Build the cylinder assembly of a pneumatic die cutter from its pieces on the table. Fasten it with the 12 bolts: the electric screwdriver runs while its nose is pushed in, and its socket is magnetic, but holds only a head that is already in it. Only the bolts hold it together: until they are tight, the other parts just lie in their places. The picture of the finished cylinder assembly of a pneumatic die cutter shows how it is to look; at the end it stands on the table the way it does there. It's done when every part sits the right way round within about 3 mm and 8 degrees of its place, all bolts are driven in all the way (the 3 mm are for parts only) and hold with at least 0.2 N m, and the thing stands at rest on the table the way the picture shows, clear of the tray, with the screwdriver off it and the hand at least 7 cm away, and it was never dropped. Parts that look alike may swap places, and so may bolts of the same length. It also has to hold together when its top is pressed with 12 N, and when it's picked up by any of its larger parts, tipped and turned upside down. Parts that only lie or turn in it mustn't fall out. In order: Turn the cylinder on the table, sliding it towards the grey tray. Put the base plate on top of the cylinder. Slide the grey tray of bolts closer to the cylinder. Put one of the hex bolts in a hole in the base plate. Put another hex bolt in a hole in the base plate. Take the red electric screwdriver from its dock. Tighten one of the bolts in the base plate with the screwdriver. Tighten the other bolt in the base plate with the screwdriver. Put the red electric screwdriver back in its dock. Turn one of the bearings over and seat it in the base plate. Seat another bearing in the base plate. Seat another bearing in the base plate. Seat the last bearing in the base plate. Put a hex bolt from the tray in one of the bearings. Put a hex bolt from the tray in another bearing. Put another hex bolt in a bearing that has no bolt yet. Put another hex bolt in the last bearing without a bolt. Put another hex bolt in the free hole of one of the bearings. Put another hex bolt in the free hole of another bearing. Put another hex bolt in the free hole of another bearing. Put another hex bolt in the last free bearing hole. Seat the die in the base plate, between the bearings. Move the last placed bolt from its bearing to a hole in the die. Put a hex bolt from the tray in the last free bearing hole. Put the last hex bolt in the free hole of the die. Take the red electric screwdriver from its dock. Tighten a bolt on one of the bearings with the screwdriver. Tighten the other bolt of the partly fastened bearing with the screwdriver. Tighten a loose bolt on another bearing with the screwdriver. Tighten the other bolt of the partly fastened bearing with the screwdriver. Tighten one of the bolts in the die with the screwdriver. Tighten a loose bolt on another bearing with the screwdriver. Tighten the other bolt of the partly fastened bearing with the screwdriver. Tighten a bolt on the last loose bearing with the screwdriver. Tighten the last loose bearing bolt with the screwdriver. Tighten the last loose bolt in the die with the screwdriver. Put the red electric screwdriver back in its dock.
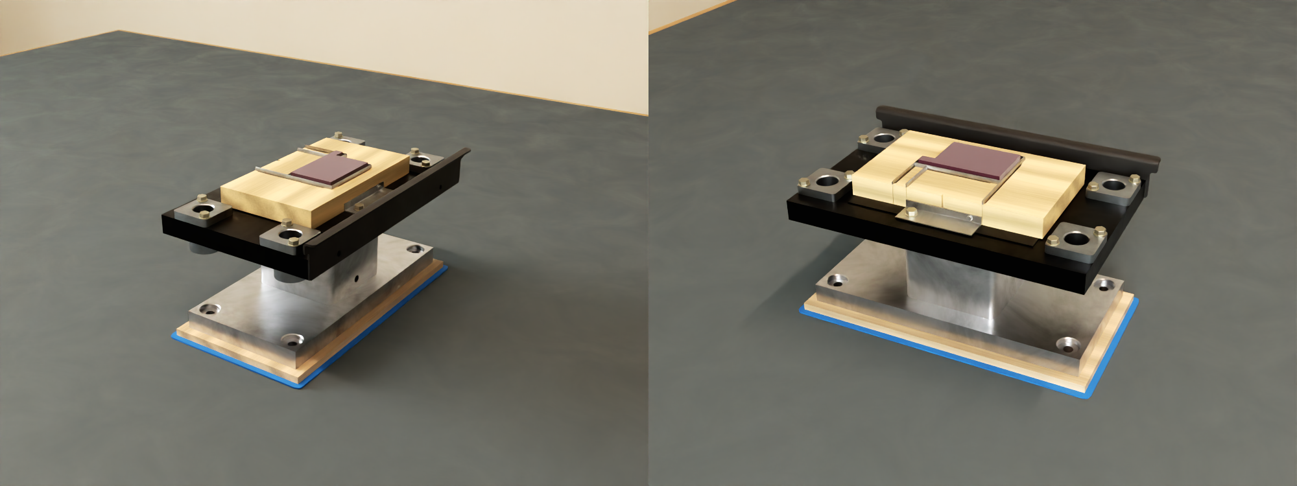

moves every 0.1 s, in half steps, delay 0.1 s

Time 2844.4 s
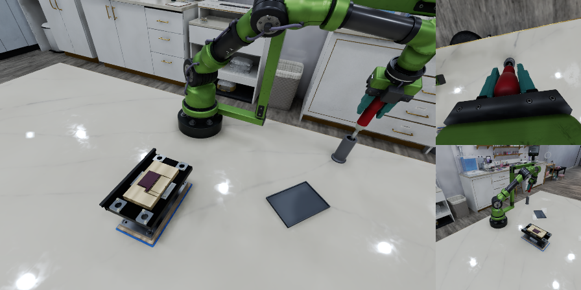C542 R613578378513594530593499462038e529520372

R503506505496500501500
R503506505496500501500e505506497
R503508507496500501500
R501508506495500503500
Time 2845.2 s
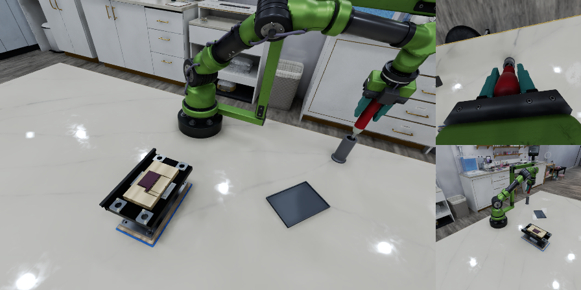C542 R614582380511597524593499462038e531522372

hold
hold
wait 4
R500500500
R500514500
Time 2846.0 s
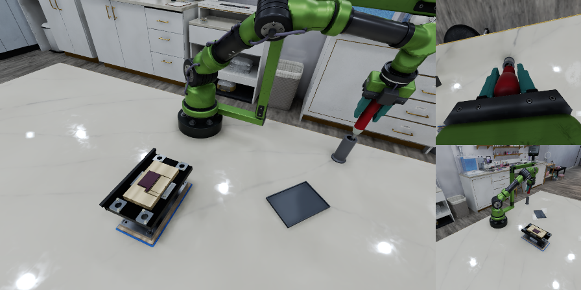C542 R614583380511597523593499462038e531521372

R500530502
R498532502
R498526502
R500518500e502510490
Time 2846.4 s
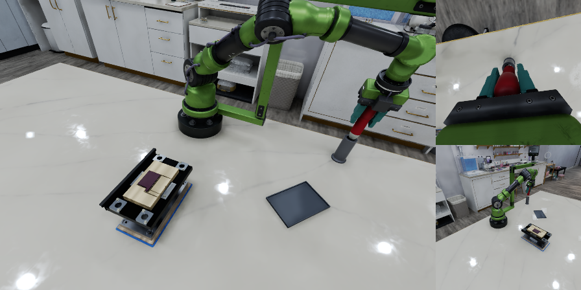C542 R614588380511597523593499462038e531523371

R500510500
R500504498
R500504498
hold
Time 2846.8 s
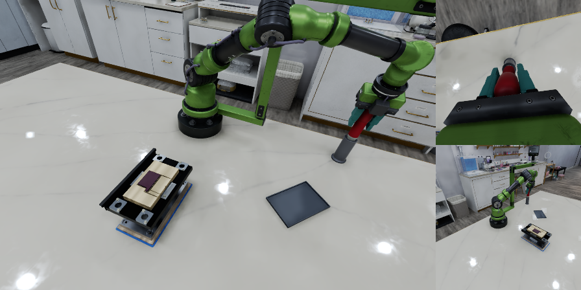C542 R614591380510597523593499462038e531524370

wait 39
R501500496498500500524
R500502498
hold
hold
hold
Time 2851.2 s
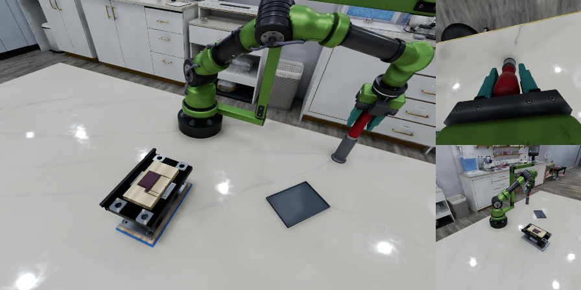C542 R614591380510597523593499462051e531524370

R500500500
hold
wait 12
R499492496
R496478487
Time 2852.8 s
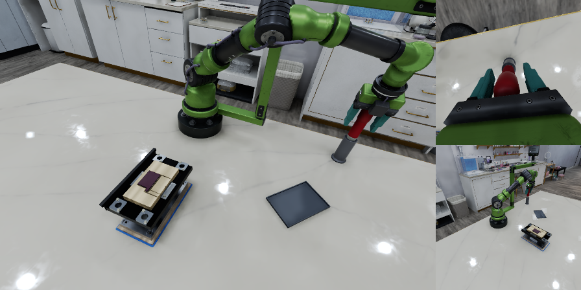C542 R614591380510597523593499462062e531524370

R487470467
R476474441
R468482424
R465486419
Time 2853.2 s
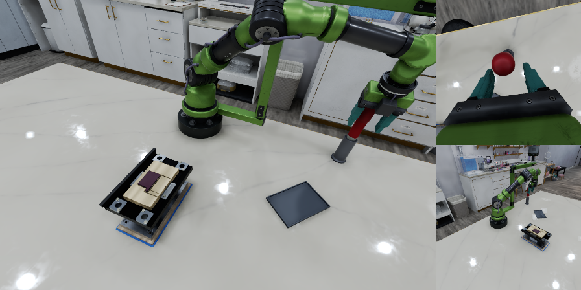C542 R610586371511597523593499462062e528522369

R468488428
R477490443e487508483
R486494461
R490496476
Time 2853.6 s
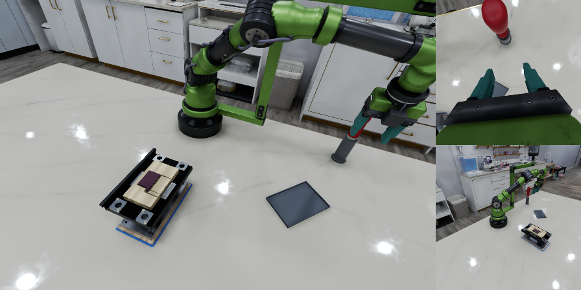C542 R604583356511597523593499462062e524523365

R494498487
R497500493
R499500496
hold
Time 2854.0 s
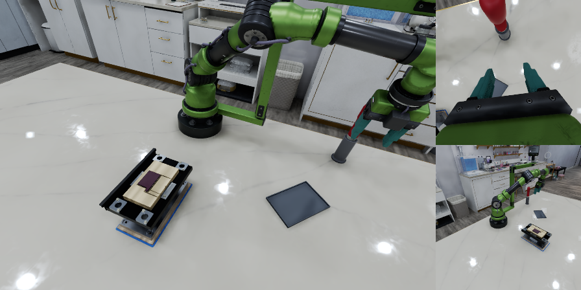C542 R603583354510597523593499462062e523523364

hold
R500502500
hold
hold
hold
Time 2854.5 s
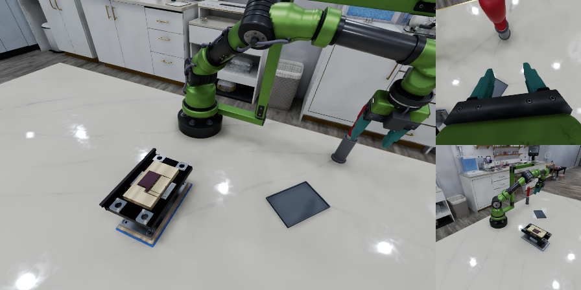C542 R603583353510597523593499462062e523524364

hold
hold
hold
hold
